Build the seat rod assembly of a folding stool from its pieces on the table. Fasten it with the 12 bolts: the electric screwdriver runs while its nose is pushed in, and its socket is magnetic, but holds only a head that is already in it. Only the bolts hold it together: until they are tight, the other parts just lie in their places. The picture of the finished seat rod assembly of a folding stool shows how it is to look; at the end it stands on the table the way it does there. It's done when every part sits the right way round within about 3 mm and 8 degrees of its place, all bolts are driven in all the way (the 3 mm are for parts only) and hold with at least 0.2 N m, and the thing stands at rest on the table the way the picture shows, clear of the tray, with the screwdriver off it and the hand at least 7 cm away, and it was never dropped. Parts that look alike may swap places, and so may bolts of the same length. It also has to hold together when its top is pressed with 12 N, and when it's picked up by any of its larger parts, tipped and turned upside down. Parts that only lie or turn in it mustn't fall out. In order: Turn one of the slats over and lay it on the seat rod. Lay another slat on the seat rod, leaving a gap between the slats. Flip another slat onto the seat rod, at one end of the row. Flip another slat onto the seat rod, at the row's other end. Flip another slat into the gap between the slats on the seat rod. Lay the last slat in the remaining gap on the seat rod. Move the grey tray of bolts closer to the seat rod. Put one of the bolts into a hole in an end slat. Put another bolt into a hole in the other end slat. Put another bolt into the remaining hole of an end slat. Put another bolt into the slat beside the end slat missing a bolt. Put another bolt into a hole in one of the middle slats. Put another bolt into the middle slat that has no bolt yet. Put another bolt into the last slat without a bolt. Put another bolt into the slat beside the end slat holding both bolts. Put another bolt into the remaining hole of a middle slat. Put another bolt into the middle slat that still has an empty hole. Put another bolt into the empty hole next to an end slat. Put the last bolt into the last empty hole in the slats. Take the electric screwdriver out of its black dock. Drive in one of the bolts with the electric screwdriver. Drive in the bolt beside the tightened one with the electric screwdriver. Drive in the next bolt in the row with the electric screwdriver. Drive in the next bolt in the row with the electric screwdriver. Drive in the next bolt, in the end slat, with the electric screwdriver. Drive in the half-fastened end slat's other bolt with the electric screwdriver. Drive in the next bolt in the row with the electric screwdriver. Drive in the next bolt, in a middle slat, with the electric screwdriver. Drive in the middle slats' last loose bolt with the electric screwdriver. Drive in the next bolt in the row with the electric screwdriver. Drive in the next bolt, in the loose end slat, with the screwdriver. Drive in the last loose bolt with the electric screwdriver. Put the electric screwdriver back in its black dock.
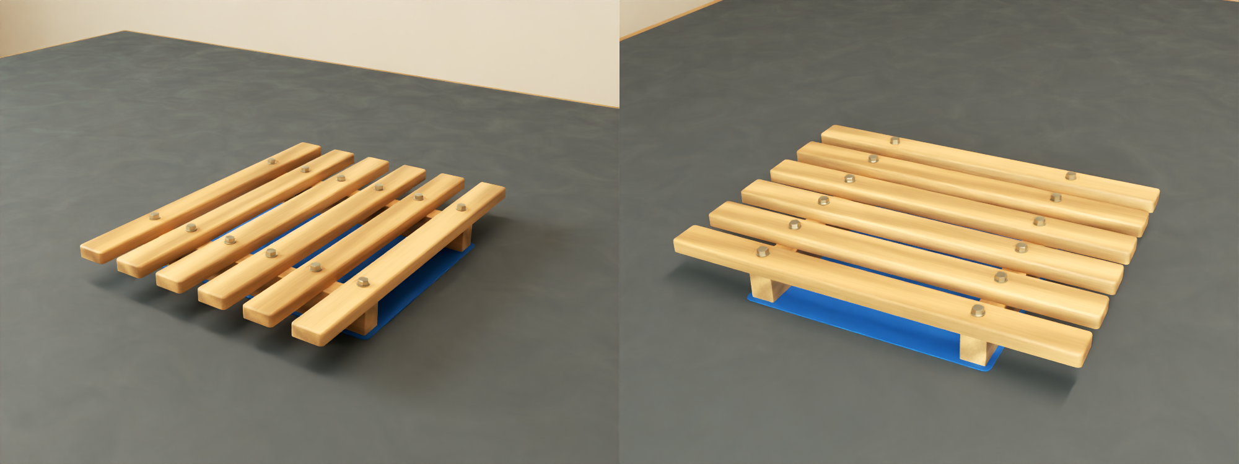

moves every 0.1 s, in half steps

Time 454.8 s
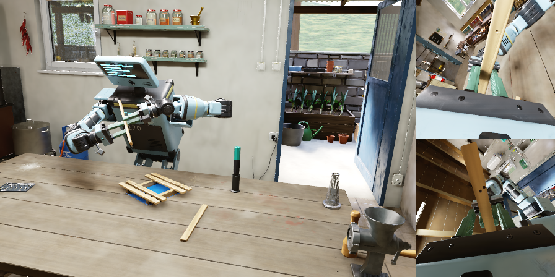C515 R403594629592466518516577561048e320621688 L400589635407533481515578561024e522577674

R473508496
R465510497502502502500
R457512498503504506500 L500498500
R454508503503508510500 L500496500
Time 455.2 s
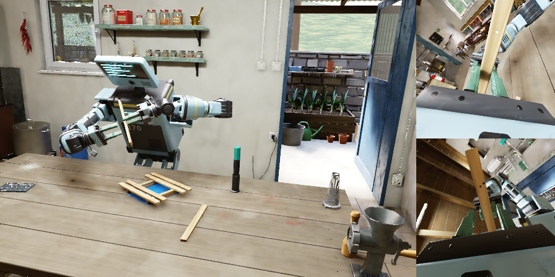C515 R395596628594469515515577562048e315621689 L400589635407532481515578561024e522577674

R454502505506510513500 L500492500
R453498511509514517500 L500484500
R452494517509518523500 L500478500
R451492522510520525500 L502478500502500498500
